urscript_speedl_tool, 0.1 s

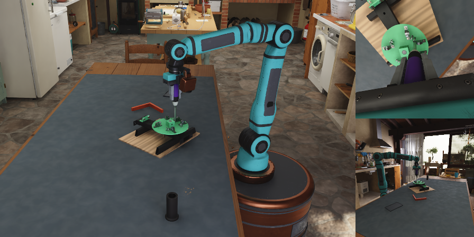R -5 629 1571, 0 100 0, 81 0 59, 29. Base. Camera 846, 0 43 90, 100 -1 0

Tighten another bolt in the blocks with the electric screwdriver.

speedl(in_tool([-0.005, -0.003, 0.003, 0.00, 0.00, 0.00]), a=5)
rq_move(254)
set_base([0.000, 0.000, 0.00])
